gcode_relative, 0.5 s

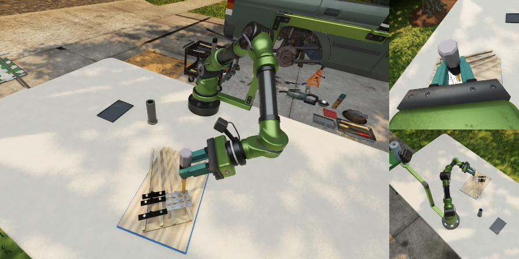R 485 159 171, 41 -76 -51, -88 -48 0, 29. Camera 721 275 562, -66 -29 -69, -47 88 8

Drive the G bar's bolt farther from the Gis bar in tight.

G91 G1 X-0.2 Y-0.6 Z-4.2 A0.0 B0.0 C0.0 S0.4
